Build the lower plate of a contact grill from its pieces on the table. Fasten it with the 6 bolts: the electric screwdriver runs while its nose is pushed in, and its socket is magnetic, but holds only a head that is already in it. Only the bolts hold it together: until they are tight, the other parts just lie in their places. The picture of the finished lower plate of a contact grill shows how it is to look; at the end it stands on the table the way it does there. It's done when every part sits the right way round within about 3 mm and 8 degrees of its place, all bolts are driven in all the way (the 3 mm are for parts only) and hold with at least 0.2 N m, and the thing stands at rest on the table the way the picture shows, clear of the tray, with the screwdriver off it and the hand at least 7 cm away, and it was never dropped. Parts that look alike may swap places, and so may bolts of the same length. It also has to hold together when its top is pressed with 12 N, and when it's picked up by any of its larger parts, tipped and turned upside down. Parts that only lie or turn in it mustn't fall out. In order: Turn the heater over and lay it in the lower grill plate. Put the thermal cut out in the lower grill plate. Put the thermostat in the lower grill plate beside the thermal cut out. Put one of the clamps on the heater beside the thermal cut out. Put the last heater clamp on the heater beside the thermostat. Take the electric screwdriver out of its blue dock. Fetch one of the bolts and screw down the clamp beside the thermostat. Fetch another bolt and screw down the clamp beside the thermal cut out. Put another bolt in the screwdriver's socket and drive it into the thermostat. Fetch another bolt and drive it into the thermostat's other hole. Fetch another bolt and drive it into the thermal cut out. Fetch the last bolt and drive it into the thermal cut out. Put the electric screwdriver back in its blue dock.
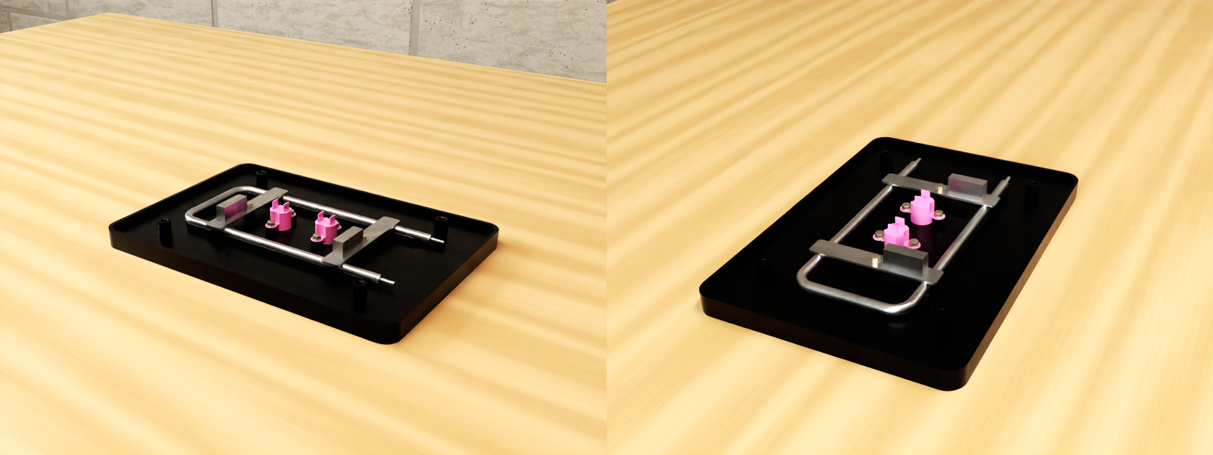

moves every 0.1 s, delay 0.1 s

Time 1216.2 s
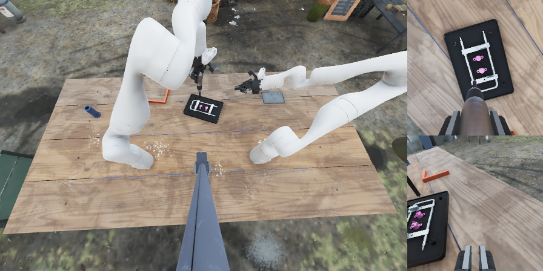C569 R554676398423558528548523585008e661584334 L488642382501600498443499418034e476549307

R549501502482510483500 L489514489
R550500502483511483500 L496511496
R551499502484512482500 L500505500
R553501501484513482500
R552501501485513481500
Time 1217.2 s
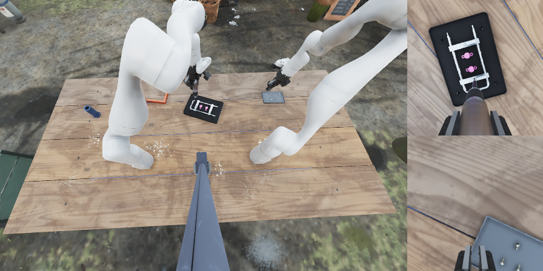C569 R607679398482598507592514537008e611542340 L484648378500600498443499418034e475547304

R532520502494509487500
R522524501497505491500
R510522500
R505516500
R501508500500500499500
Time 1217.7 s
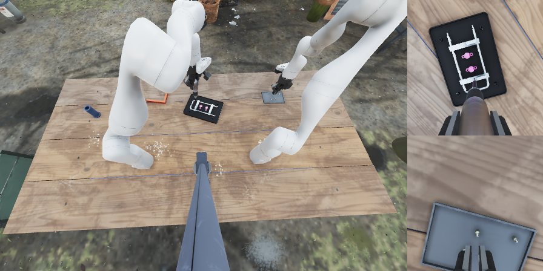C569 R619689398499600501597501526008e604547351 L484648378500600498443499418034e475547304

hold
hold
hold
R500500500
hold
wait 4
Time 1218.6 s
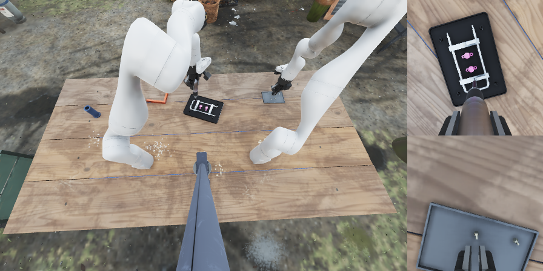C569 R620691398499600500597501526008e604548353 L484648378500600498443498418034e475547304

hold
hold
hold
hold
hold
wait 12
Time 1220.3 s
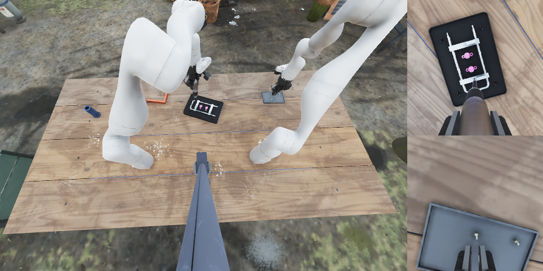C569 R620691398499600500597501526008e604548353 L484648378500600498443498418034e475547304

hold
hold
hold
hold
hold
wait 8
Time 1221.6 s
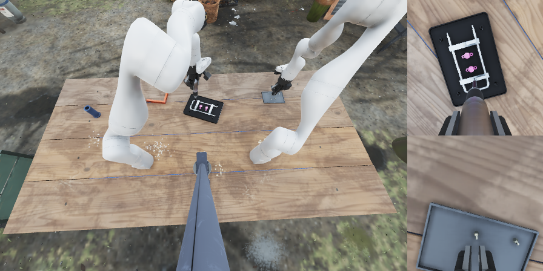C569 R620691398499600500597501526008e604548353 L484648378500600498443498418034e475547304

hold
hold
hold
hold
hold
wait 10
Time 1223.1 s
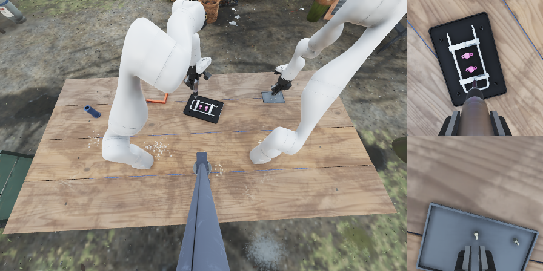C569 R620691398499600500597501526008e604548353 L484648378500600498443498418034e475547304

hold
hold
hold
hold
hold
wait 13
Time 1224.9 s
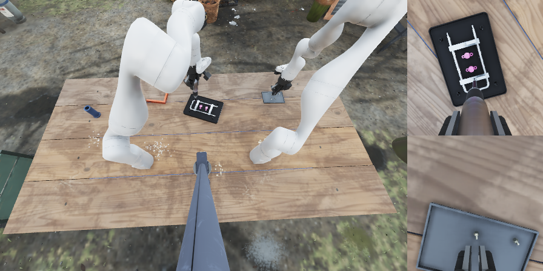C569 R620691398499600500597501526008e604548353 L484648378500600498443498418034e475547304

hold
hold
hold
hold
hold
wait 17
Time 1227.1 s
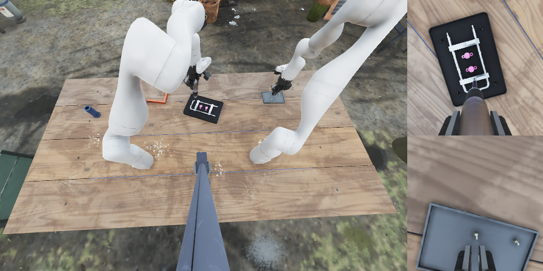C569 R620691398499600500597501526008e604548353 L484648378500600498443498418034e475547304

hold
hold
hold
hold
hold
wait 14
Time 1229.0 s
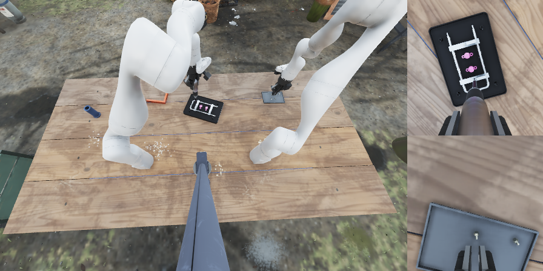C569 R620691398499600500597501526008e604548353 L484648378500600498443498418034e475547304

hold
hold
hold
hold
hold
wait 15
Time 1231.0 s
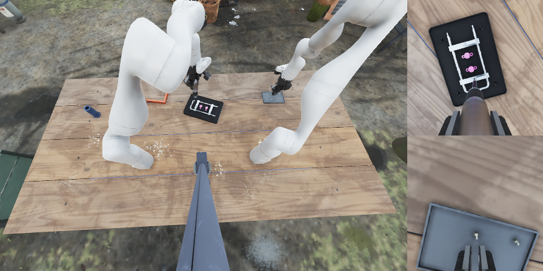C569 R620691398499600500597501526008e604548353 L484648378500600498443498418034e475547304

hold
hold
hold
hold
hold
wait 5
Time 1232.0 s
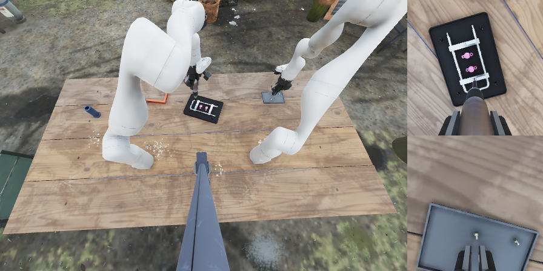C569 R620691398499600500597501526008e604548353 L484648378500600498443498418034e475547304

hold
hold
hold
hold
hold
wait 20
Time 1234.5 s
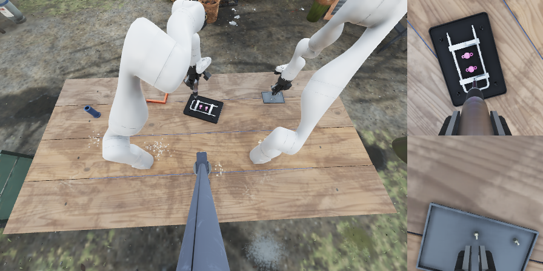C569 R620691398499600500597501526008e604548353 L484648378500600498443498418034e475547304

hold
hold
hold
hold
hold
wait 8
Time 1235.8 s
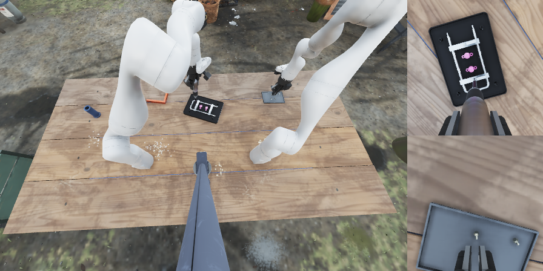C569 R620691398499600500597501526008e604548353 L484648378500600498443498418034e475547304

hold
hold
hold
hold
hold
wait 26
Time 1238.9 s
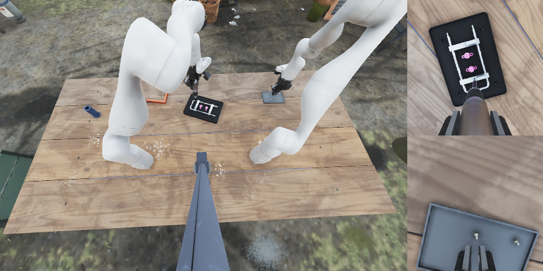C569 R620691398499600500597501526008e604548353 L484648378500600498443498418034e475547304

hold
hold
hold
hold
hold
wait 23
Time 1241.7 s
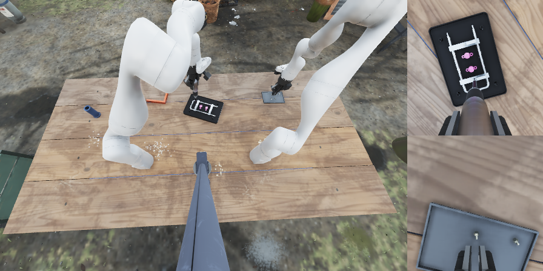C569 R620691398499600500597501526008e604548353 L484648378500600498443498418034e475547304

hold
hold
hold
hold
hold
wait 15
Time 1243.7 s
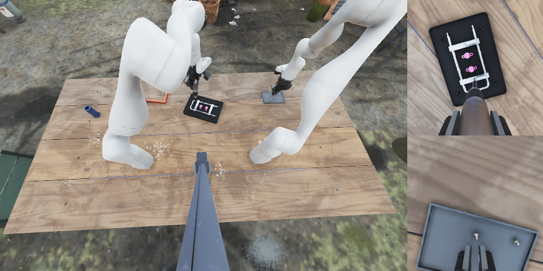C569 R620691398499600500597501526008e604548353 L484648378500600498443498418034e475547304

hold
hold
hold
hold
hold
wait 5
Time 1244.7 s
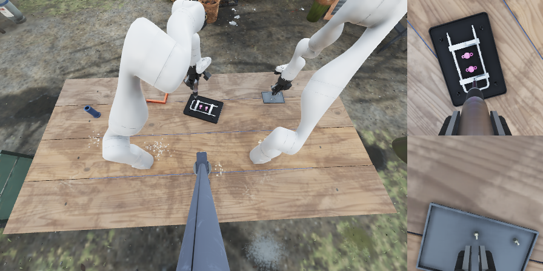C569 R620691398499600500597501526008e604548353 L484648378500600498443498418034e475547304

hold
hold
hold
hold
hold
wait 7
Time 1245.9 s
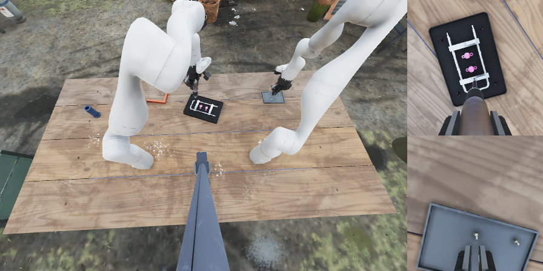C569 R620691398499600500597501526008e604548353 L484648378500600498443498418034e475547304

hold
hold
hold
hold
hold
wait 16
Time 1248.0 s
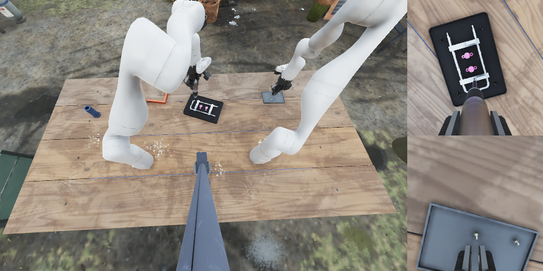C569 R620691398499600500597501526008e604548353 L484648378500600498443498418034e475547304

hold
hold
hold
hold
hold
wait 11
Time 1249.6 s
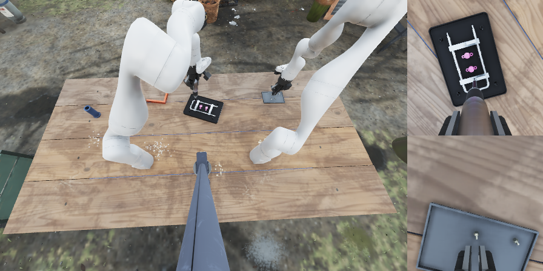C569 R620691398499600500597501526008e604548353 L484648378500600498443498418034e475547304

hold
hold
hold
hold
hold
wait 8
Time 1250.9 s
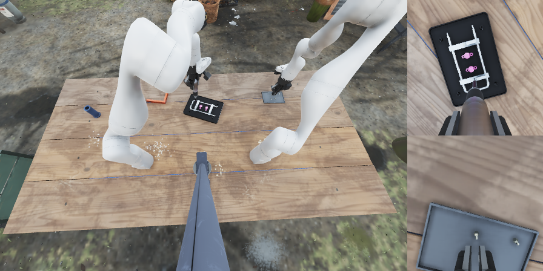C569 R620691398499600500597501526008e604548353 L484648378500600498443498418034e475547304

hold
hold
hold
hold
hold
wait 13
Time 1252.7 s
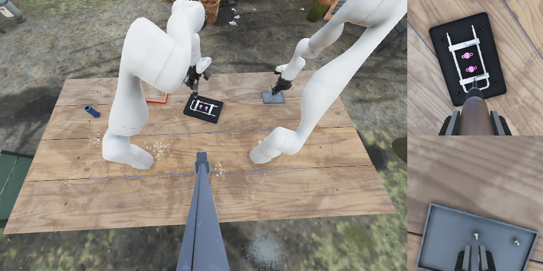C569 R620691398499600500597501526008e604548353 L484648378500600498443498418034e475547304

hold
hold
hold
hold
hold
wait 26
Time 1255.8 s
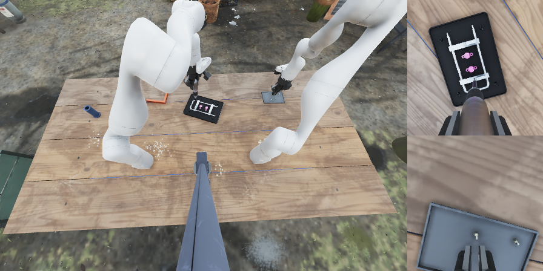C569 R620691398499600500597501526008e604548353 L484648378500600498443498418034e475547304

hold
hold
hold
hold
hold
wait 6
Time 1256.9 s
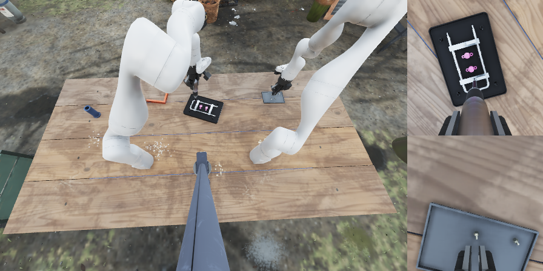C569 R620691398499600500597501526008e604548353 L484648378500600498443498418034e475547304

hold
hold
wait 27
L500500500
L501501500
L501503500
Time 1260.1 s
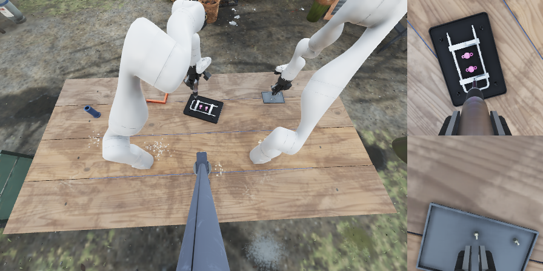C569 R620691398499600500597501526008e604548353 L484648378500600498443499418034e475547304

L501504500
L500504500
L500504500
L500504500
L500504500
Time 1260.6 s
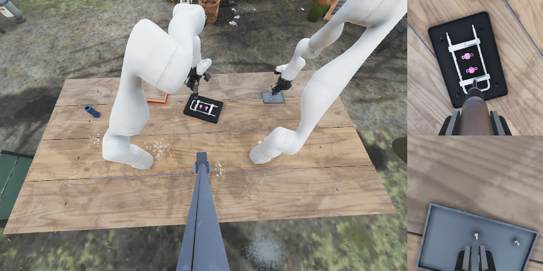C569 R620691398499600500597501526008e604548353 L484651378500600498443499418034e476548304

L500503500
hold
L500500500
hold
hold
hold
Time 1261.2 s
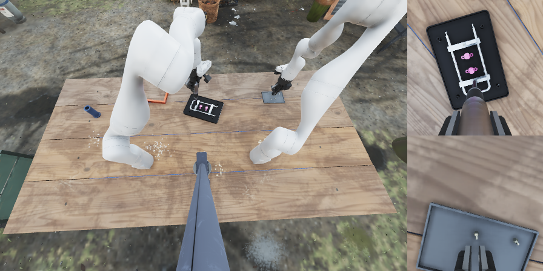C569 R620691398499600500597501526008e604548353 L484652378500600498443498418034e477549304

hold
Le493495502
hold
hold
hold
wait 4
